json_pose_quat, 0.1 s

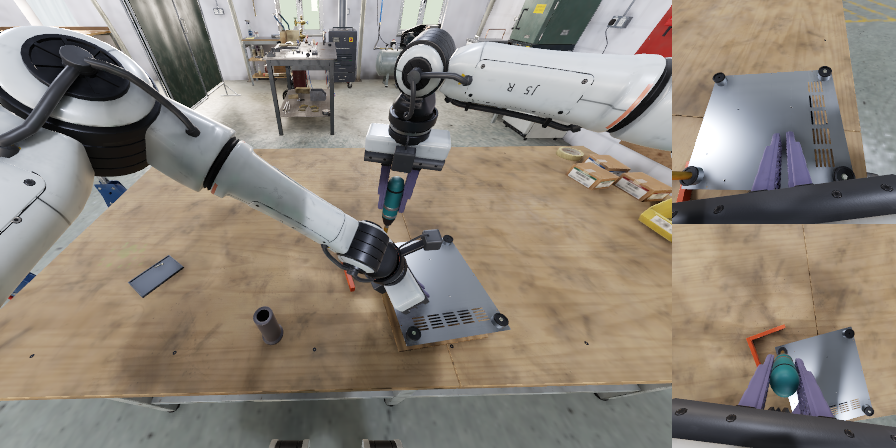R 526 -121 240, 14 -4 -99, -26 -96 0, 33. L 394 -186 97, 16 -57 -80, -96 -27 0, 9. Base. Head 0 45. Camera 150 1 553, 71 0 -71, 0 -100 0
{"right": {"position": [0.526, -0.121, 0.240], "rotation": [0.010, 0.989, -0.133, 0.070], "gripper": 0.033}, "left": {"position": [0.394, -0.186, 0.097], "rotation": [0.189, 0.755, -0.576, 0.250], "gripper": 0.009}, "base": [0.000, 0.000, 0.000], "head": [0.000, 0.787]}

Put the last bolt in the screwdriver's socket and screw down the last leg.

{"right": {"position": [0.527, -0.122, 0.243], "rotation": [0.010, 0.989, -0.132, 0.068], "gripper": 0.000}, "left": {"position": [0.394, -0.186, 0.092], "rotation": [0.188, 0.756, -0.576, 0.247], "gripper": 0.010}}
